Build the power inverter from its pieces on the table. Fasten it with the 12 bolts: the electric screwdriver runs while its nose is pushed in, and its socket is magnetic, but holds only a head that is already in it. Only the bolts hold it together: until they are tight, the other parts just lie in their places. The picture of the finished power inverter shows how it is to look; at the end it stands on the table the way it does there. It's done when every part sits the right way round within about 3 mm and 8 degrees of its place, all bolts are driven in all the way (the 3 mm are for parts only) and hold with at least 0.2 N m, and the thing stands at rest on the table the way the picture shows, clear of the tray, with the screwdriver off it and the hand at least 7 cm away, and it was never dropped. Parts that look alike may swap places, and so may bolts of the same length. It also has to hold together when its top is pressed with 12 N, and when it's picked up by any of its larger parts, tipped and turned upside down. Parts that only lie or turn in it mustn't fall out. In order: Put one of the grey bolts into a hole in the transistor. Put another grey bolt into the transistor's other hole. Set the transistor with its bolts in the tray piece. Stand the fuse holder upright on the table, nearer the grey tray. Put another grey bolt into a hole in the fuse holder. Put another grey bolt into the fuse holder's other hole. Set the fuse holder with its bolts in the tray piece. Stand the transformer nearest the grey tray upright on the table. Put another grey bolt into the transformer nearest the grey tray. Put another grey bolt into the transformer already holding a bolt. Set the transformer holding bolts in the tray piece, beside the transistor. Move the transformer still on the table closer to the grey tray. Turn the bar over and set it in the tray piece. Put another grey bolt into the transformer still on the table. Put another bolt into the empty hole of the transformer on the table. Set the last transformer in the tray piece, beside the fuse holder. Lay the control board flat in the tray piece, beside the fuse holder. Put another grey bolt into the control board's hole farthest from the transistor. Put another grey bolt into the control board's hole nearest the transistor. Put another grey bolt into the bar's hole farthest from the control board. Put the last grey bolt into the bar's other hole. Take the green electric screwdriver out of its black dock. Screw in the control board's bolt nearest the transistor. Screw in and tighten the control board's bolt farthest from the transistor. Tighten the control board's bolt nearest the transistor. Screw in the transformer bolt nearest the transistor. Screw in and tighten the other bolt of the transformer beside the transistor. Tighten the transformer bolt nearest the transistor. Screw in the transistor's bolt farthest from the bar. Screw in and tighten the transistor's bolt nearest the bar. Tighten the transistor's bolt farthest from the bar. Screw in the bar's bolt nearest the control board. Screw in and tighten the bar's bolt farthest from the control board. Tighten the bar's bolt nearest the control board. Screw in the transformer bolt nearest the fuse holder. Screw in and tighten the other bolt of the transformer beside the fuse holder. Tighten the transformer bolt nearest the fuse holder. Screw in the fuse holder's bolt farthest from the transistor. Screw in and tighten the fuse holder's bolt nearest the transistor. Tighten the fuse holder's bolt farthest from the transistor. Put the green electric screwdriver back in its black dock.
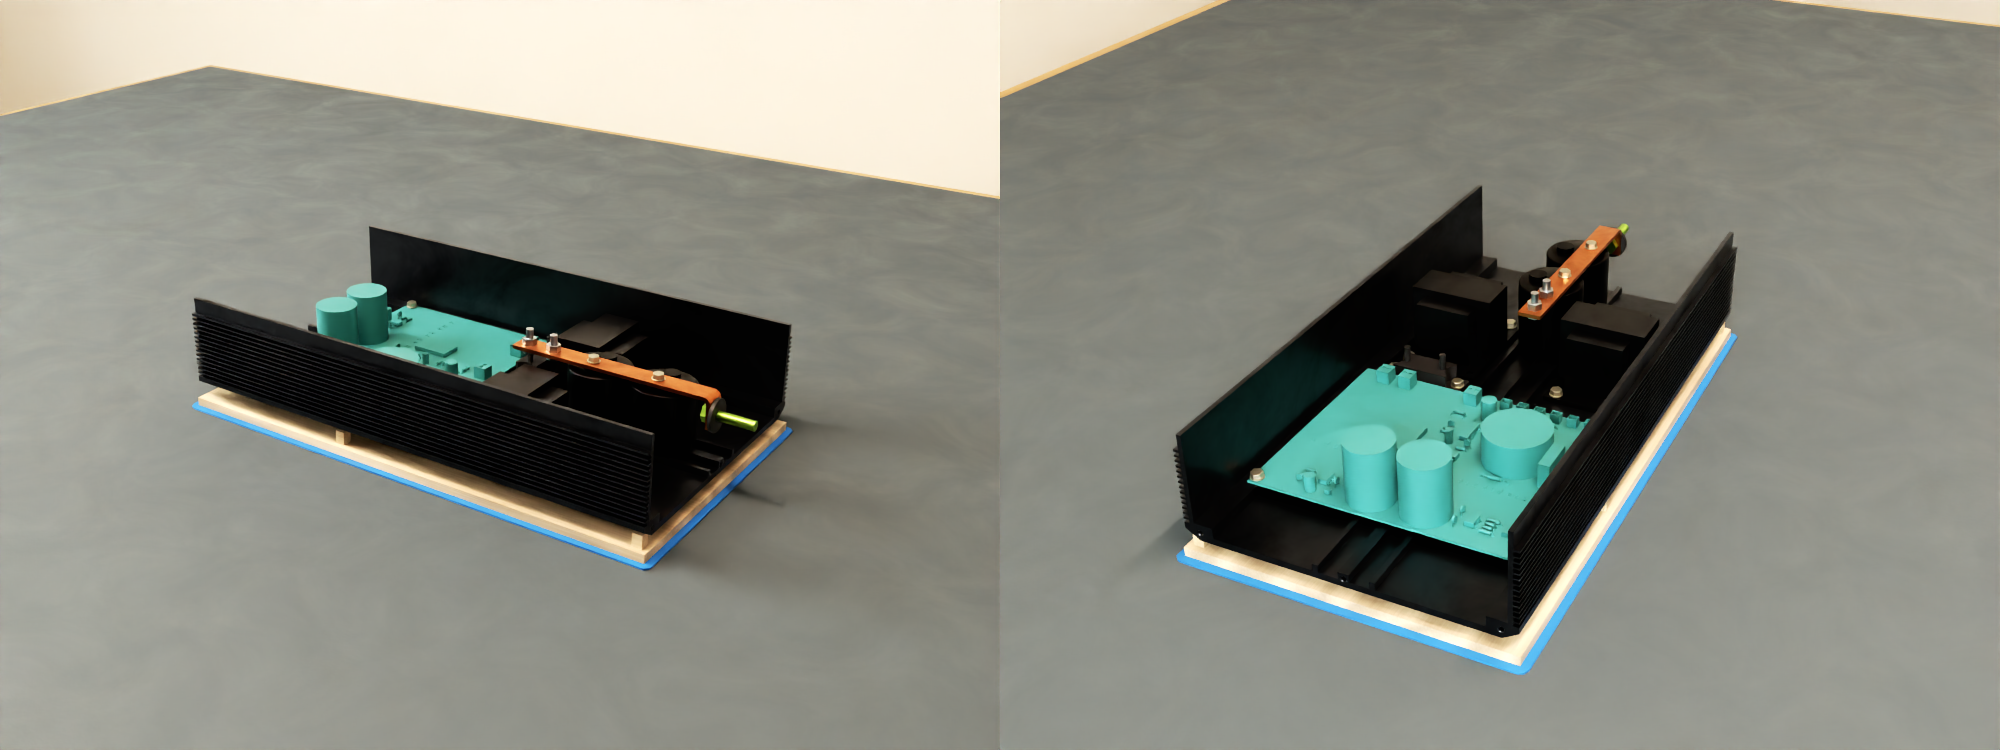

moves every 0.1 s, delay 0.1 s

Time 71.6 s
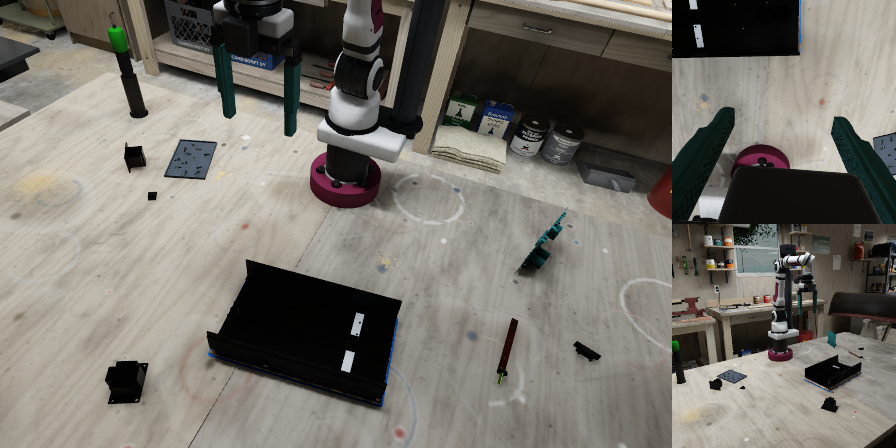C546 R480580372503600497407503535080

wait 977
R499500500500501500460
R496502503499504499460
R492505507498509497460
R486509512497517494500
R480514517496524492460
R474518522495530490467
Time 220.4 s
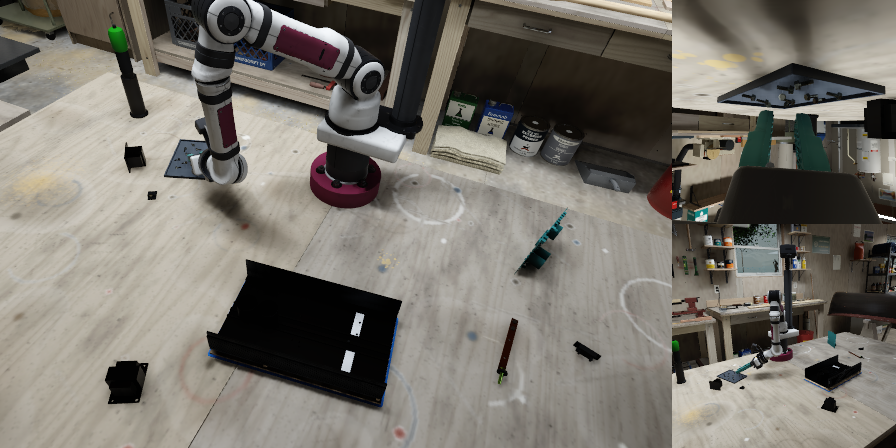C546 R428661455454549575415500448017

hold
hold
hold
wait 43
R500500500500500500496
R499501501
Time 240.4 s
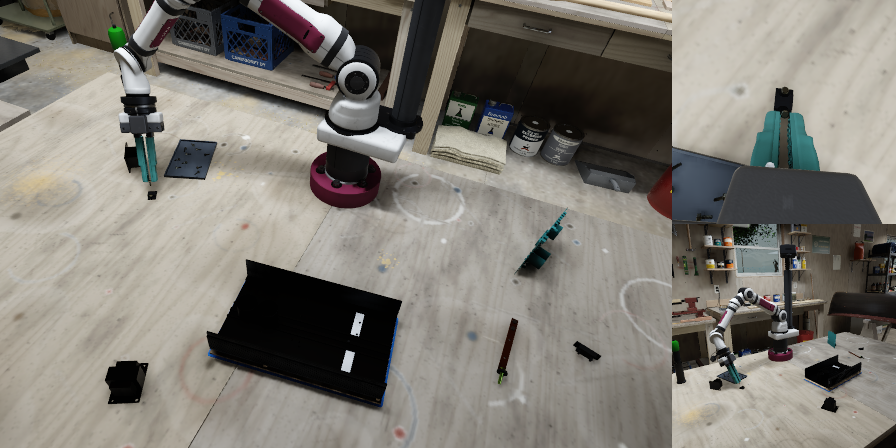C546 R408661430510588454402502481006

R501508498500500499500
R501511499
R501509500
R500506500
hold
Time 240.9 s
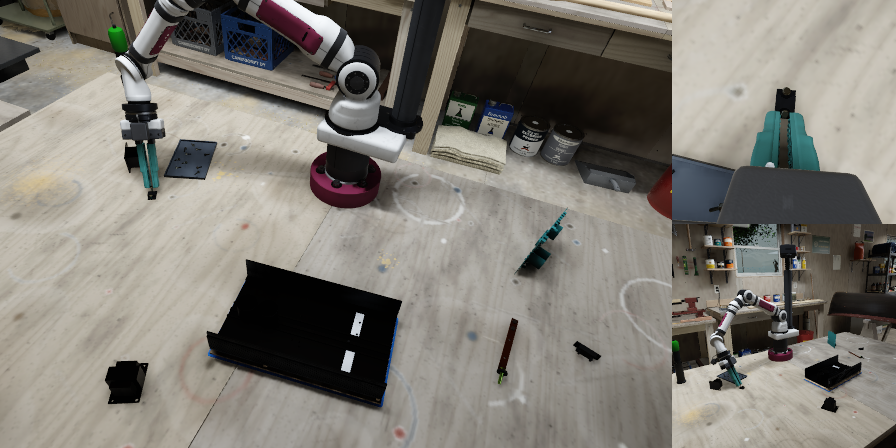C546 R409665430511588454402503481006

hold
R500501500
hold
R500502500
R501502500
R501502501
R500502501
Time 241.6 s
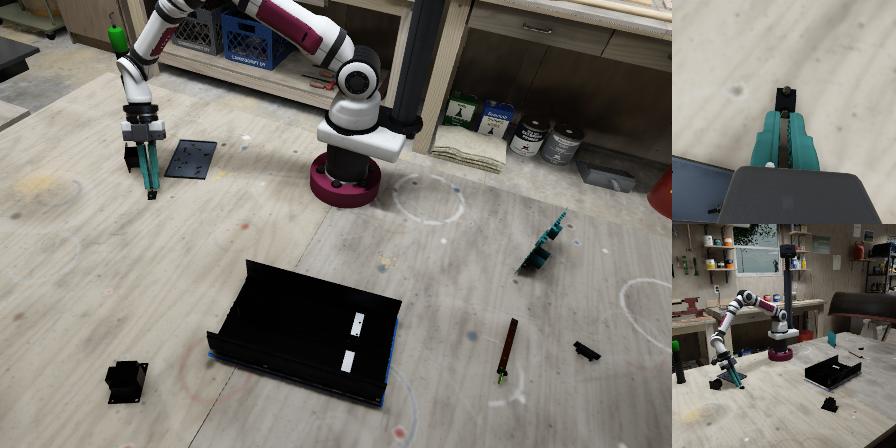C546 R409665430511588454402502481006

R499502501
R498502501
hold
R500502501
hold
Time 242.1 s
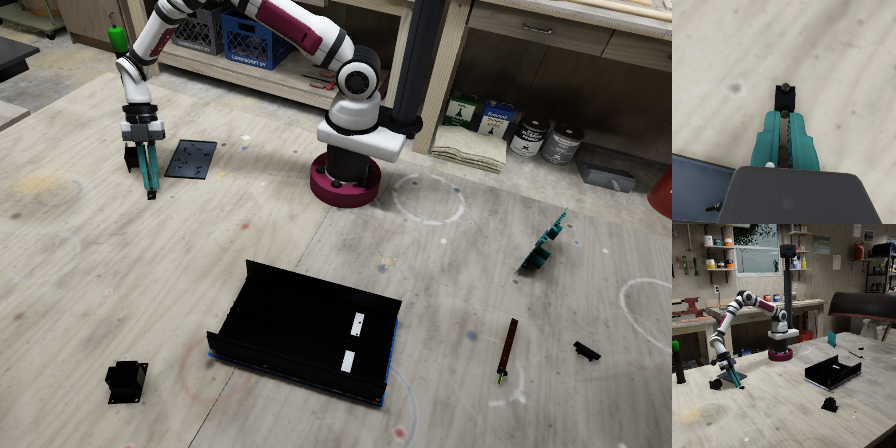C546 R408666430511588454402503481006

R502500501
R501500500501500500500
R500500499503500500500
R499500499504500501500
R499501499505500501500
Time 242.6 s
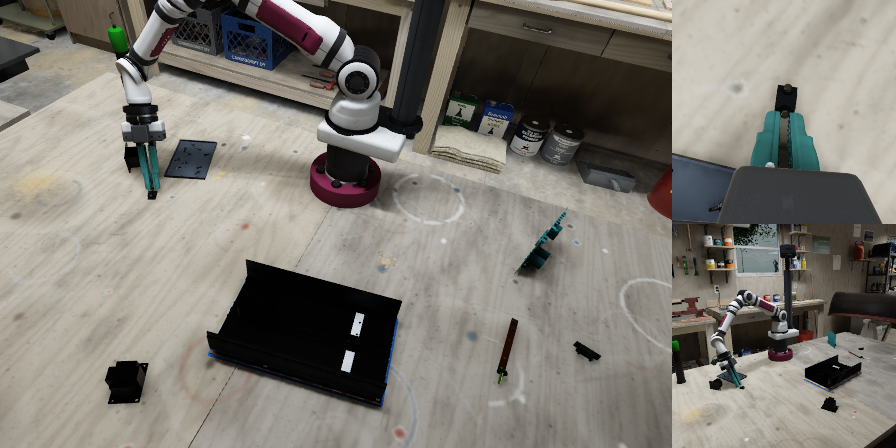C546 R408666430510590457402503481006

hold
hold
hold
hold
hold
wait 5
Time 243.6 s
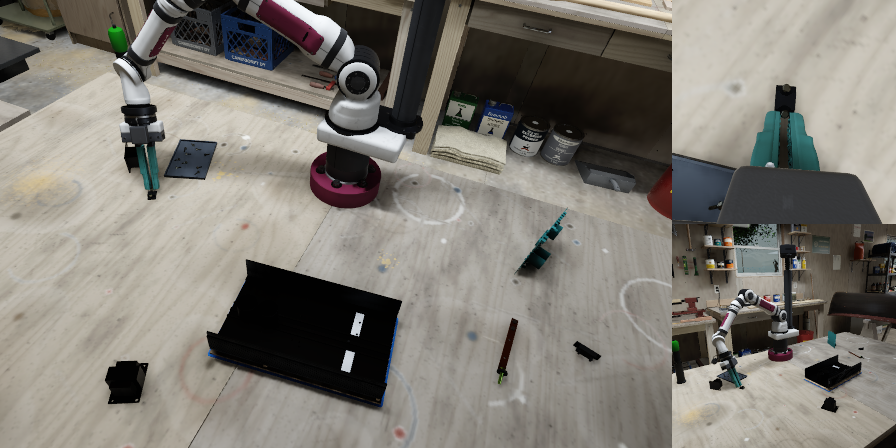C546 R408666430510591460402503482006

hold
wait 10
R501500500501500500500
R501500500501500500515
R500500500500500500504
hold
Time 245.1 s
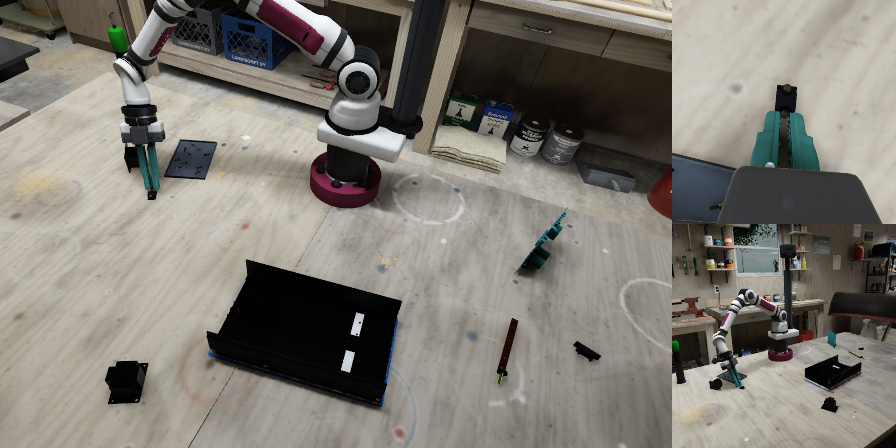C546 R408666430510591460402503482020

hold
hold
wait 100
R500497500
R500495499501500500517
R500492498505500501500
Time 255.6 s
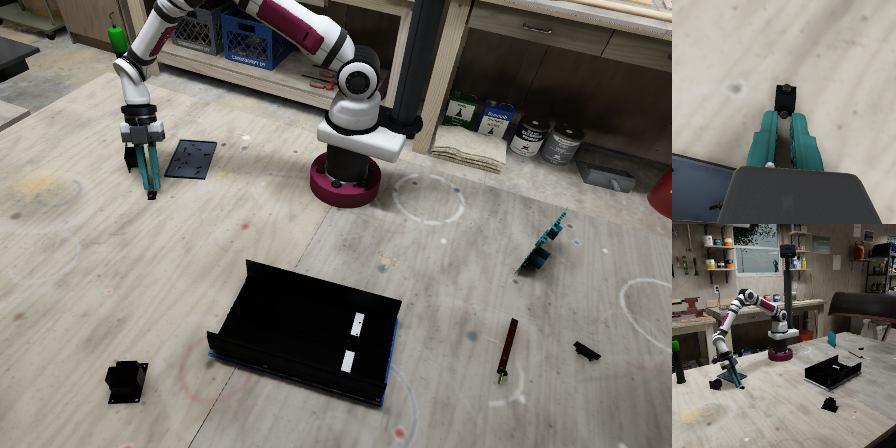C546 R408665430510591460402503482010

R501490497509500502500
R502490495514499503500
R502492493518499503500
R501494493519499503500
R500496494517500503500
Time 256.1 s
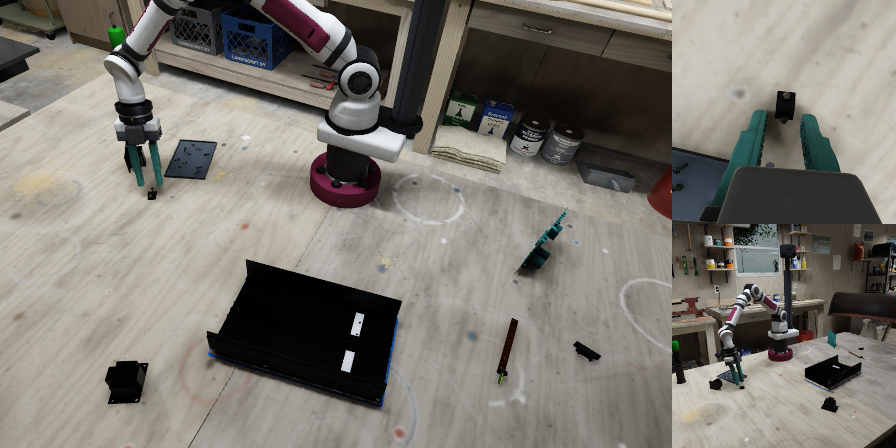C546 R409661427506598483402503482027

R500498496513500503500
R500499497508500502500
R501499498504500501500
hold
R500500500
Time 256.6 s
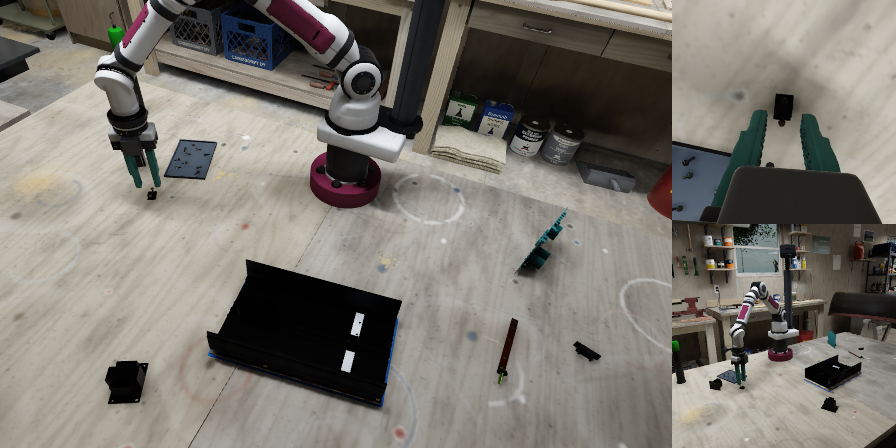C546 R409660425503600500402503482027

hold
hold
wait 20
R500501500
R500504500
R500507500500501500500
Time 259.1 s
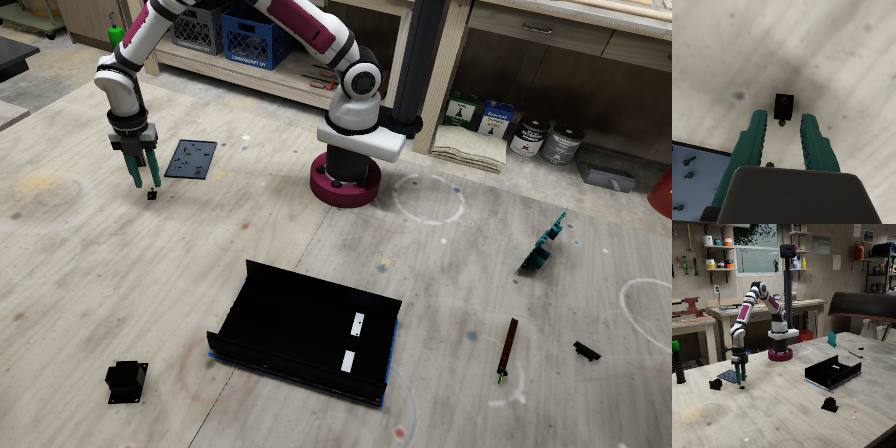C546 R409660425503600500402503482027

R500510500
R500512500500501500500
R500512500
R500510500
R500507500
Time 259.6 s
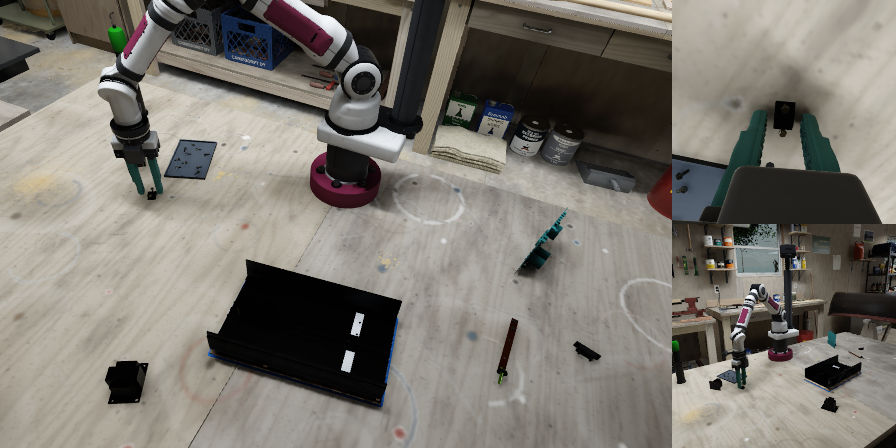C546 R409666425503600500401503484027

R500504500
hold
hold
R500500500500501500482
hold
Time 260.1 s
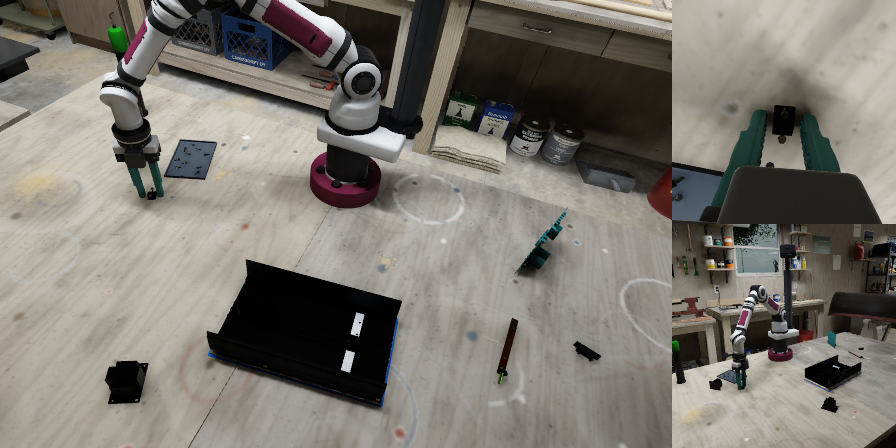C546 R409667425503600500401503484027

R500500500500500500500
hold
hold
hold
hold
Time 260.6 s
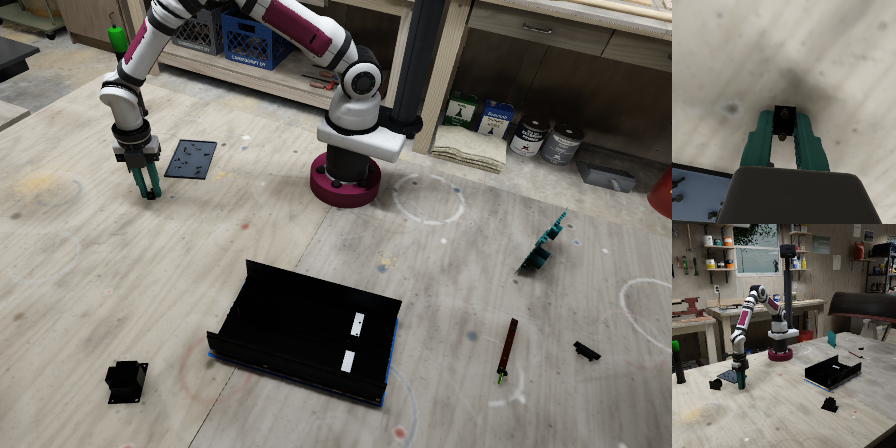C546 R409667425503600500401503484016

hold
hold
hold
hold
hold
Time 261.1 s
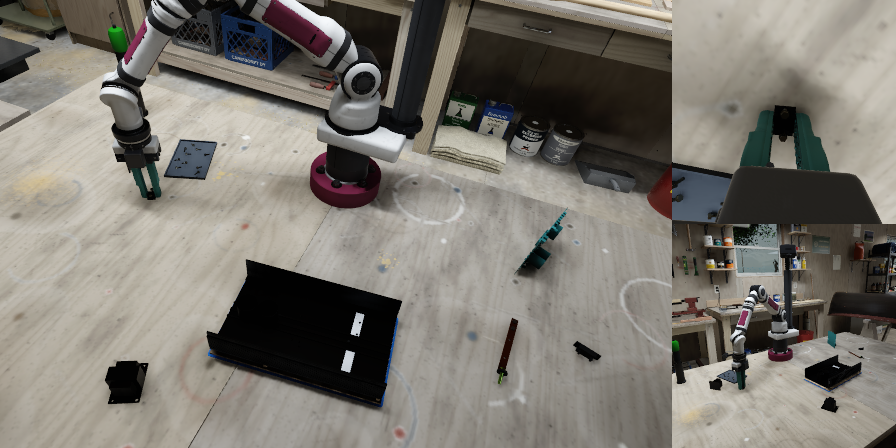C546 R409667425503600500401503484016

hold
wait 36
R500499500
R500496500
R502492499
R506486495500501500500
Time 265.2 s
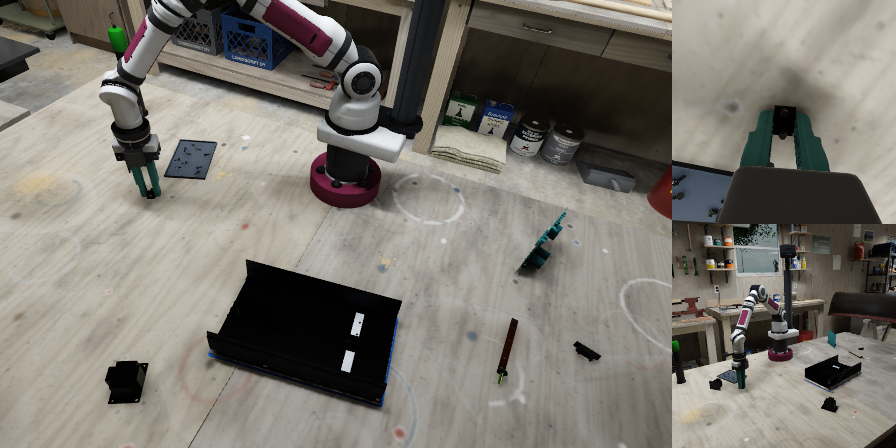C546 R409665425503600500401503484016

R511482489500502500500
R520479482500503499500
R528478475500504499500
R534478469500506499500
R537480467499506499500
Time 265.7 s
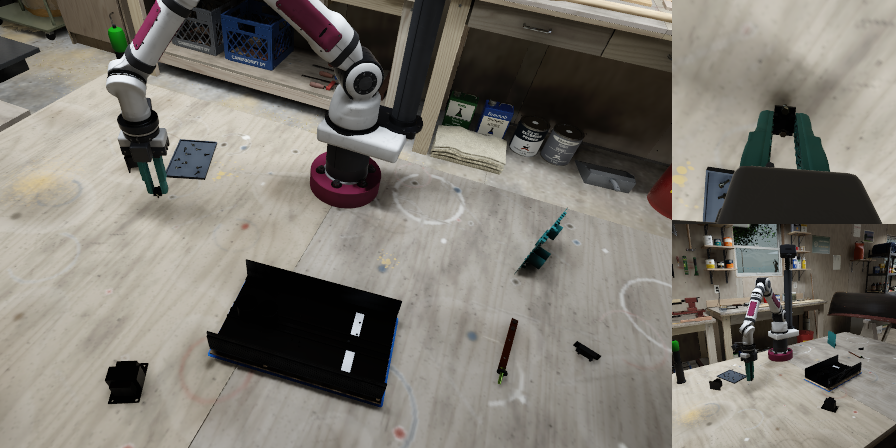C546 R421654414502600500400502491016

R538482466499506499500
R539483465499507499500
R539485464499507498500
R540486464499506498500
R541487464500506499500
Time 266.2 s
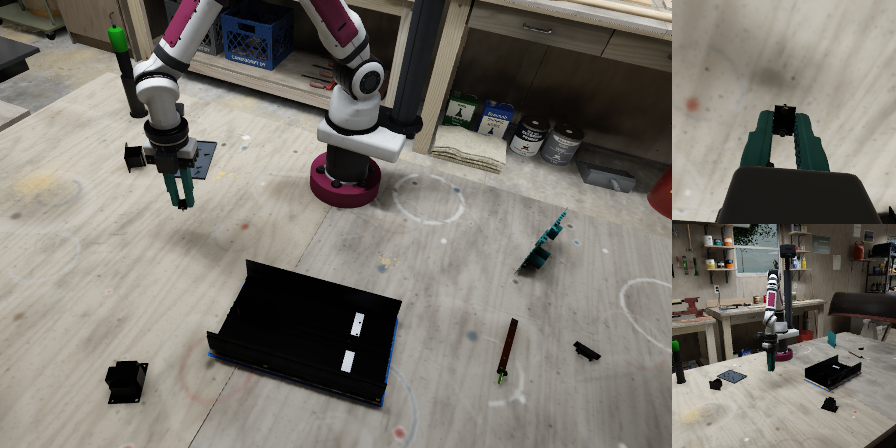C546 R441646395502600499400502502016

R541489464499507499500
R541491464499507498500
R541492463499507498500
R541493462499507499500
R541496463499507499500
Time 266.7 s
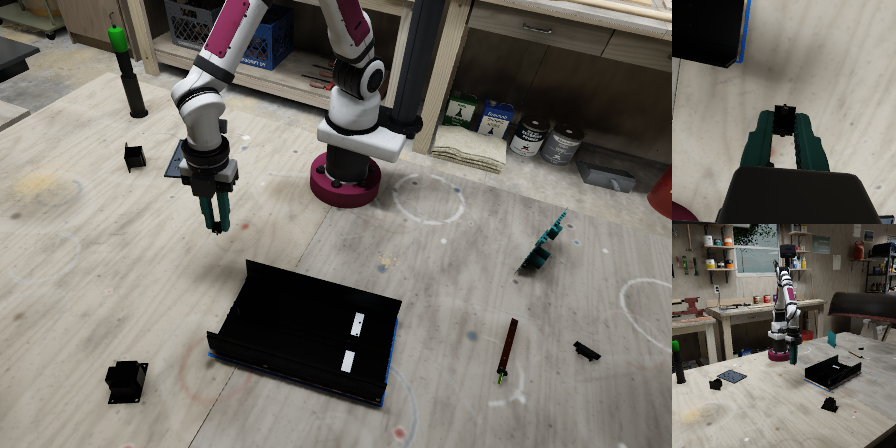C546 R462641376502600499401502515016

R540499463499506499500
R537505465499506498500
R530514472499505498500
R522525480499504499500
R513533488
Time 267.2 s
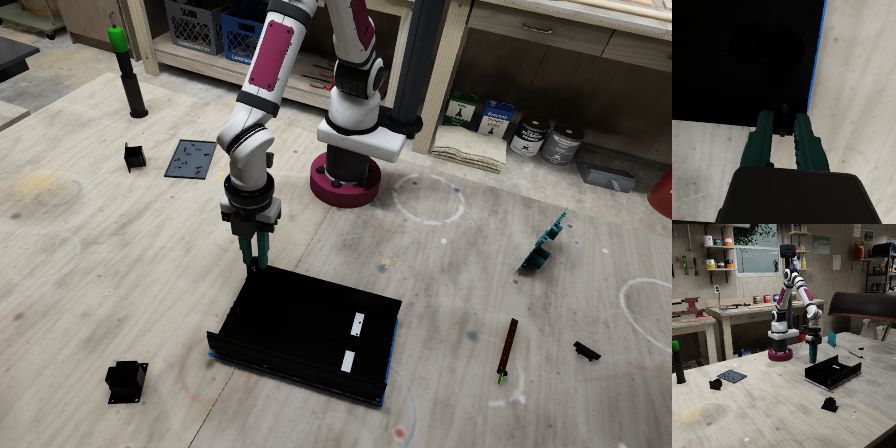C546 R479646360502600499403503524016

R505534494
R502527497
R500517499
R500508500
hold
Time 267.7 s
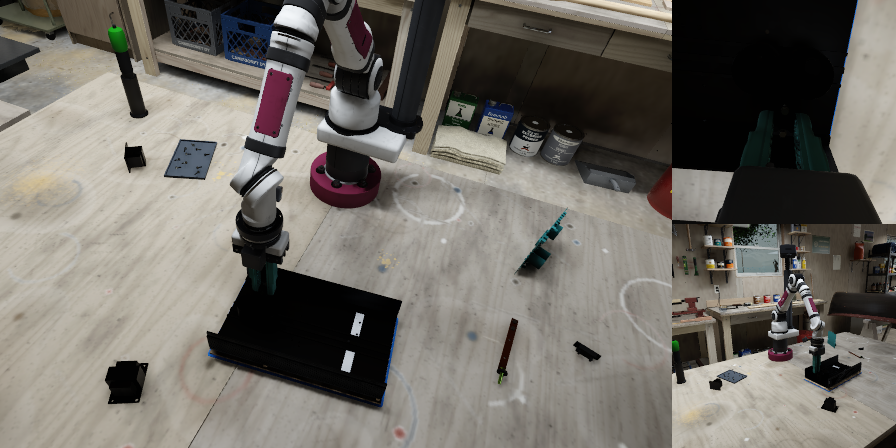C546 R480658358503600498403503525016

hold
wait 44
R501502500
R502504500
R503506500499500500500
R503508499
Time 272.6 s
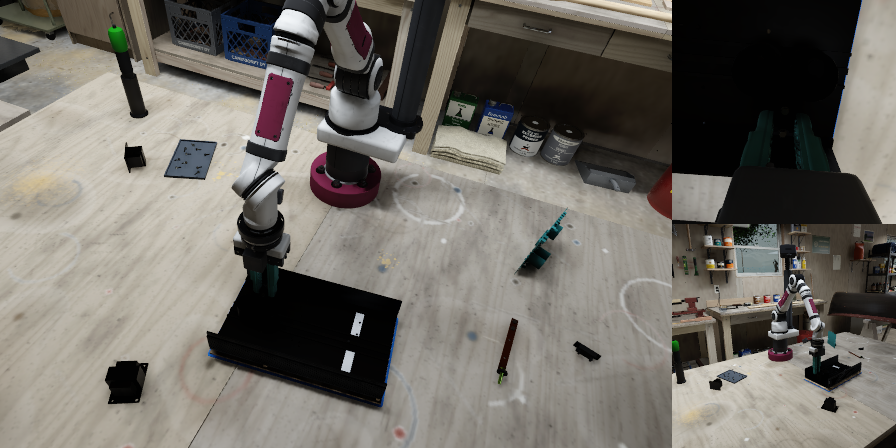C546 R481659358503600498403503525016

R502508499
R501507499
R501505500
R500503500
R500502500
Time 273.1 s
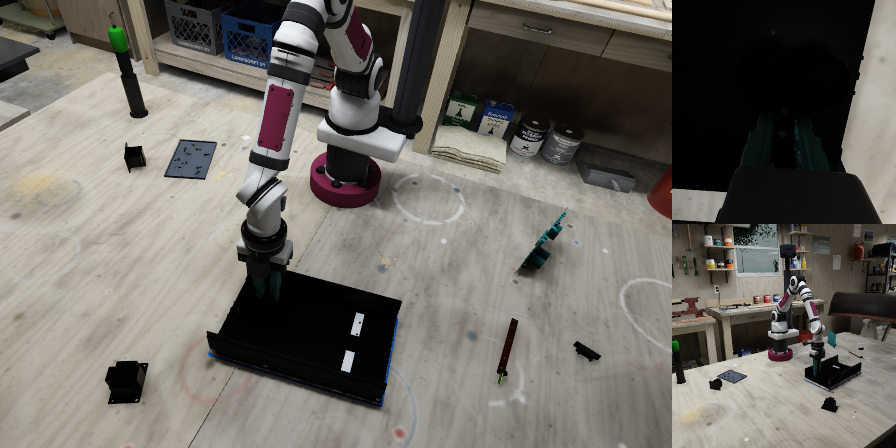C546 R482663358503600498403503525016

R500502500
hold
R500501500
R499501500
hold
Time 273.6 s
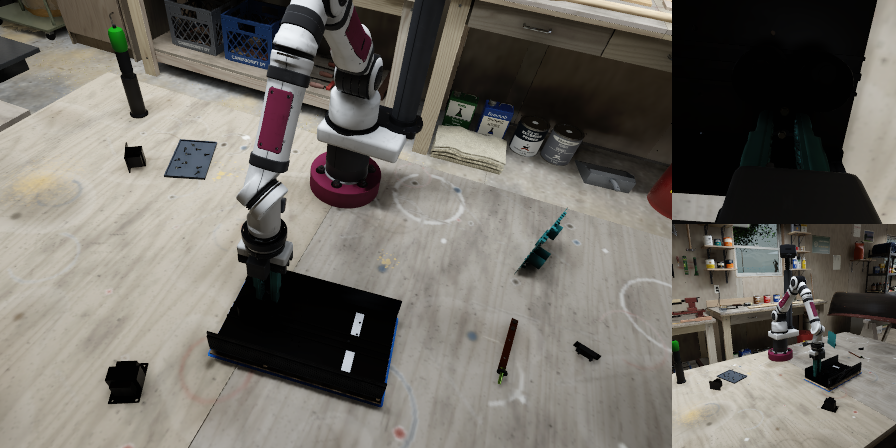C546 R482663358503600498403503525016

R500501500
hold
hold
hold
hold
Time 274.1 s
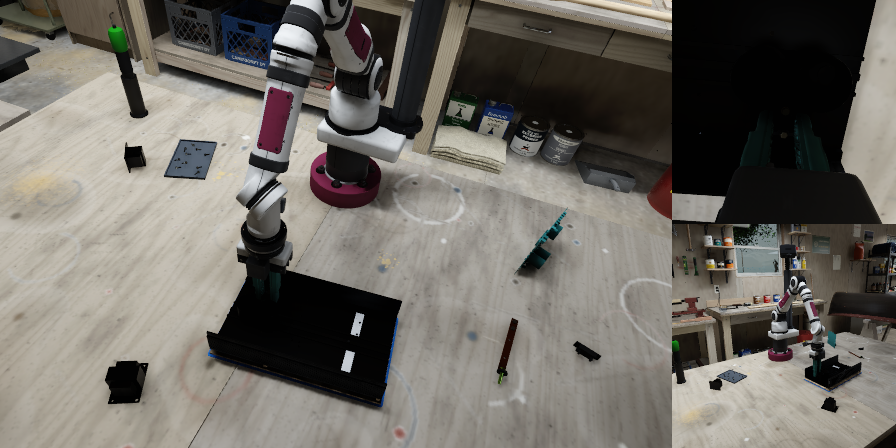C546 R482663358503600498403503525016

hold
hold
hold
hold
hold
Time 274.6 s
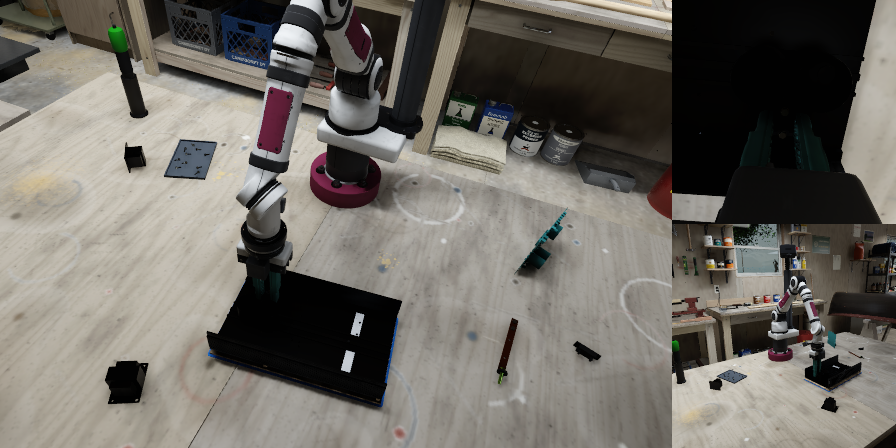C546 R482663358503600498403503525016

hold
hold
hold
hold
hold
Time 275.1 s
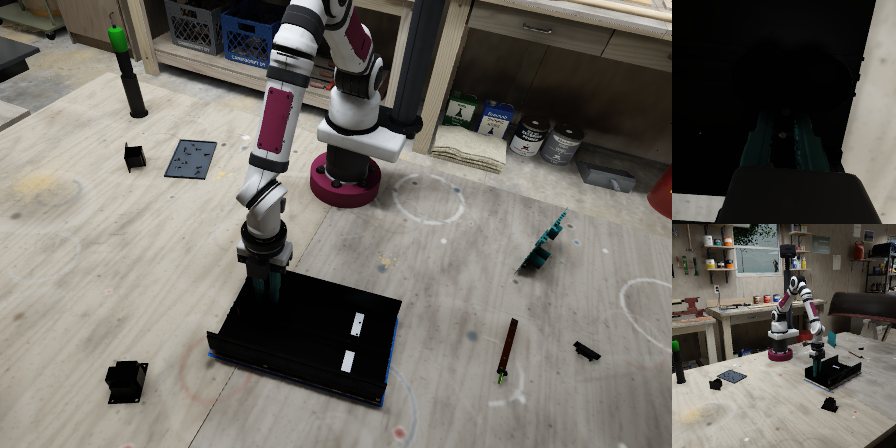C546 R482663358503600498403503525016

hold
hold
hold
hold
hold
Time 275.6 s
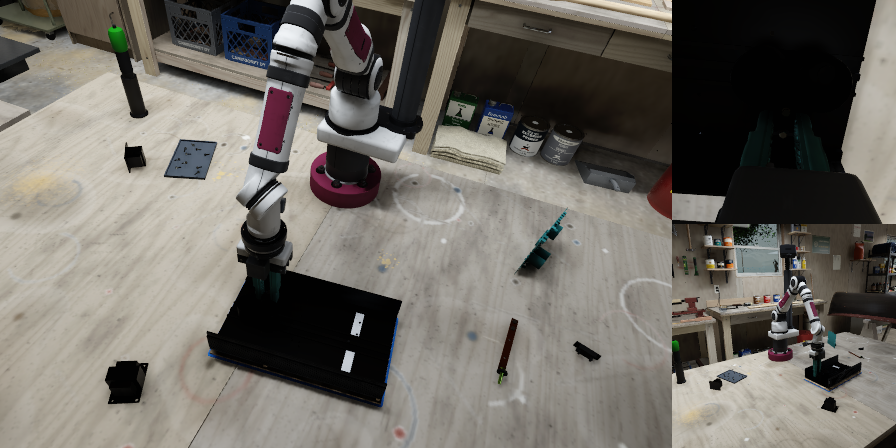C546 R482663358503600498403503525016

hold
hold
hold
hold
hold
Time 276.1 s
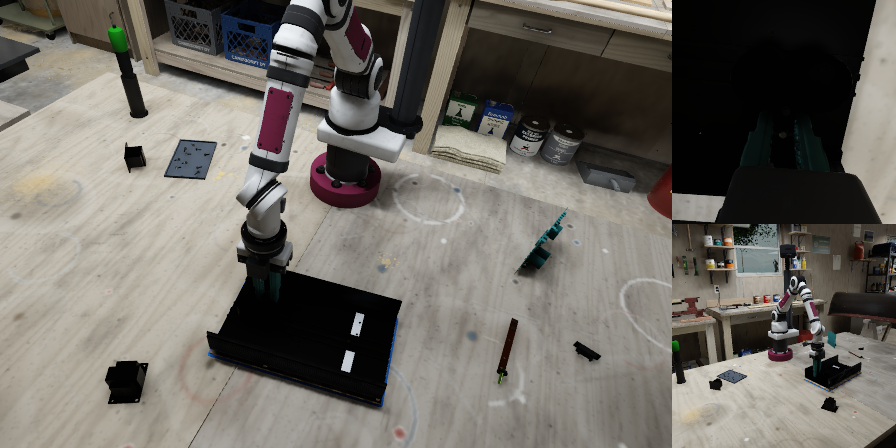C546 R482663358503600498403503525016

hold
hold
hold
hold
hold
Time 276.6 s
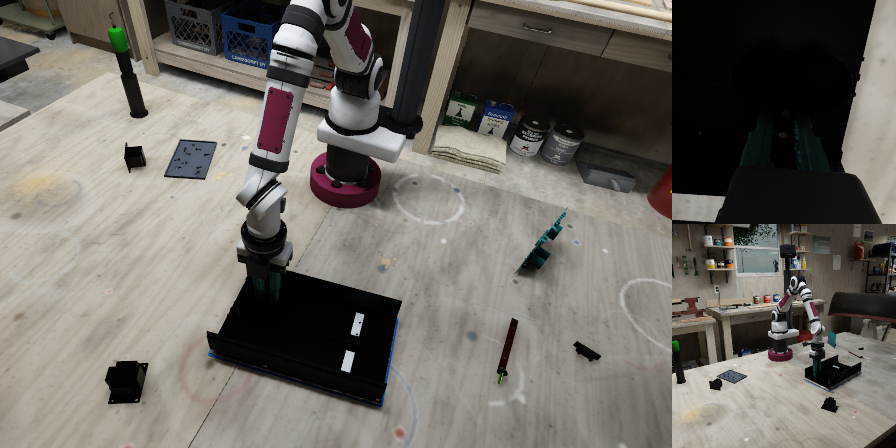C546 R482663358503600498403503525016

hold
R500501500500500500515
R500501500500500500506
hold
hold
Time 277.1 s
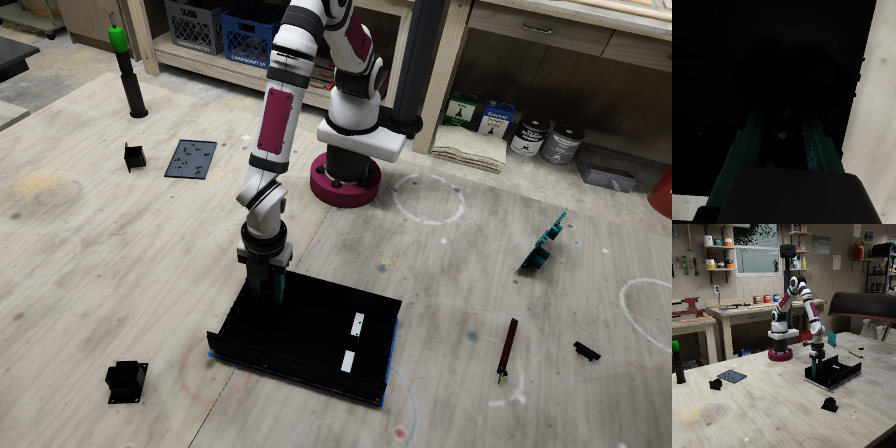C546 R482664358503600498403503525022

hold
hold
hold
hold
hold
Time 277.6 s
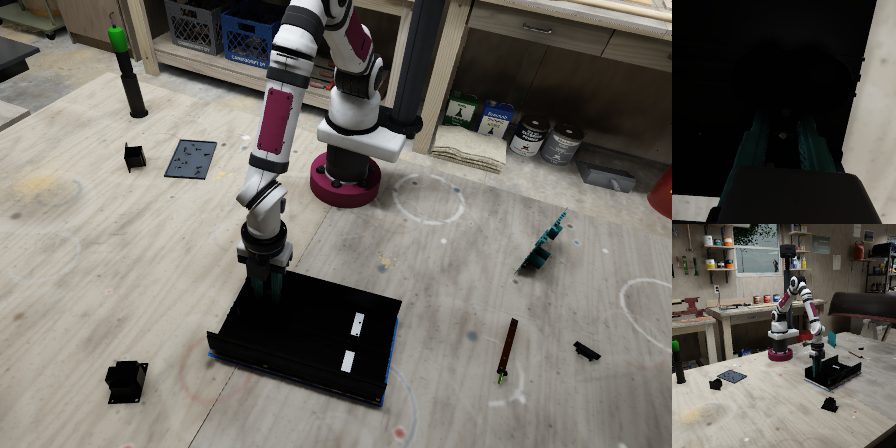C546 R482664358503600498403503525022

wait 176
R500498500
R500494501
R500486501
R500477500500500500507
R505471499500499500500
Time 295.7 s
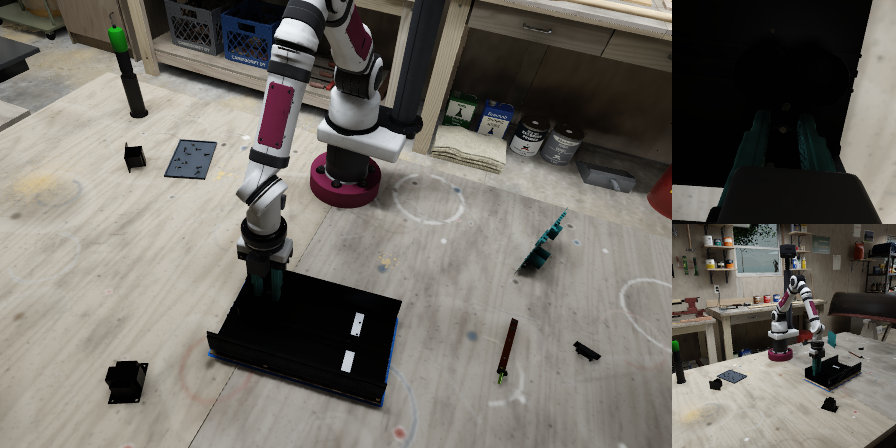C546 R482659358503600498403503525022

R513468499500497500500
R525472498499494500500
R537480496499491500500
R546487495499489500500
R552491494498488500500
